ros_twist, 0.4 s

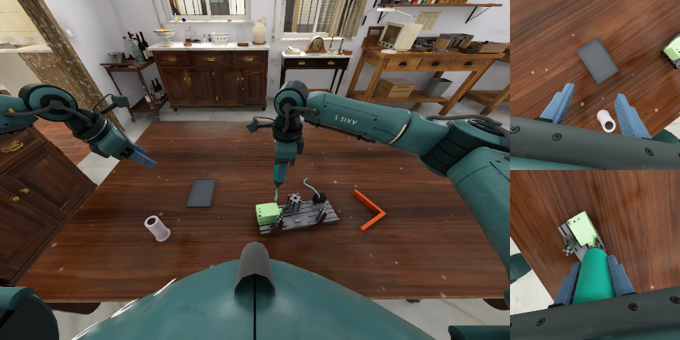R 460 -75 227, 0 0 -100, 100 -9 0, 36. L 481 314 258, 30 -30 -91, -71 -71 0, 60. Base. Head 0 45. Camera 111 0 581, 71 0 -71, 0 -100 0

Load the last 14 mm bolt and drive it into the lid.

right_twist: {linear: {x: 0.000, y: 0.002, z: -0.019}, angular: {x: 0.00, y: 0.00, z: 0.00}}
right_gripper: {position: 0.000}
left_twist: {linear: {x: 0.000, y: 0.000, z: 0.000}, angular: {x: 0.00, y: 0.00, z: 0.00}}
left_gripper: {position: 0.060}
cmd_vel: {linear: {x: 0.000, y: 0.000}, angular: {z: 0.000}}
head: {pan: 0.00, tilt: 0.00}
